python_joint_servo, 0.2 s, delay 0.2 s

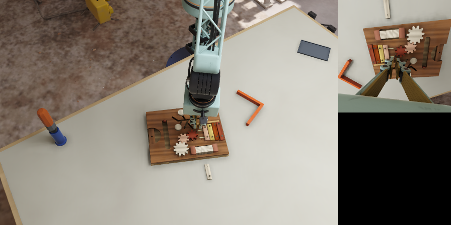R joints 41 63 91 -1 35 -2, 624 -513 73, -13 10 -99, -62 -78 0, 7. Torso joints 295. Base. Camera 1098 -937 1103, -47 29 -83, 54 84 -1
arm.servo_j([0.708, 1.108, 1.592, -0.016, 0.613, -0.030])
arm.gripper.move(0.007)
torso.move(0.295)
base.move(0.000, 0.000, 0.000)

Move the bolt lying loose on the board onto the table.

arm.servo_j([0.710, 1.119, 1.568, -0.008, 0.649, -0.017])
arm.gripper.move(0.009)
